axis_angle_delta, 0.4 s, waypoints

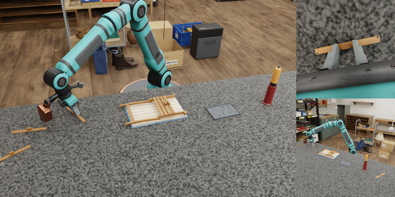R 303 -680 21, -5 25 -97, 98 21 0, 32. Base. Camera 1378 -928 855, -69 43 -58, 53 85 0

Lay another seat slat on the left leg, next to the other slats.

position: 0.0 0.0 -0.1; gripper: 0.0
base: 0.0 0.0 0.0
